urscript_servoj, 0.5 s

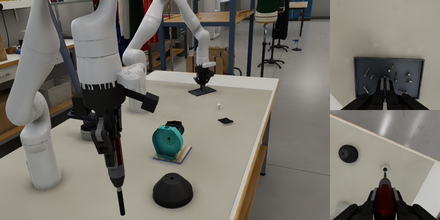R joints 8 30 53 73 -24 88 64, 514 -511 322, 0 0 -100, 38 -93 0, 30. L joints -74 44 -22 105 26 36 69, 293 711 32, 0 0 -100, -55 -83 0, 2. Camera 821 -890 605, -41 82 -39, 90 42 -6
servoj([0.1478, 0.5311, 0.9336, 1.2802, -0.4200, 1.5317, 1.1219]) # right
rq_move(166) # right
servoj([-1.2840, 0.7601, -0.3884, 1.8412, 0.4561, 0.6301, 1.2035]) # left
rq_move(250) # left

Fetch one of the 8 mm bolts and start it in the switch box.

servoj([0.1479, 0.5304, 0.9339, 1.2780, -0.4195, 1.5338, 1.1210]) # right
rq_move(254) # right
servoj([-1.3021, 0.7220, -0.4128, 1.8298, 0.4334, 0.6798, 1.2236]) # left
rq_move(255) # left
